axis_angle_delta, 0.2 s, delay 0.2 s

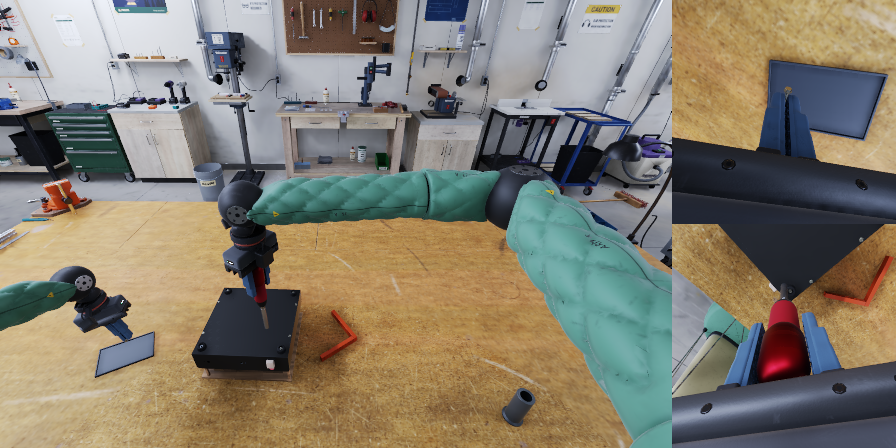R 630 184 1103, -1 0 -100, 87 -50 0, 35. L 674 608 858, 0 -26 -97, -31 92 -24, 2. Camera 153 8 1577, 84 0 -54, 1 -100 0

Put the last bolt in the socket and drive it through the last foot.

right position: 2.0 4.9 3.3; rotation: 0.51 -0.82 0.26 0.1; gripper: 2.5
left position: -0.3 -8.2 5.2; rotation: -0.67 0.31 0.67 26.4; gripper: 0.0
